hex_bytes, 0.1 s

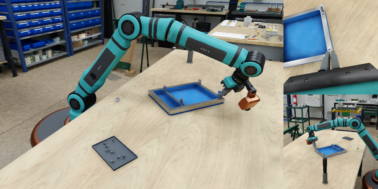R 404 466 959, -22 84 50, 92 0 39, 6. Base. Camera 518, 0 44 90, 100 0 0

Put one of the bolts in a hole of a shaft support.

800800800800800800FF8800800800
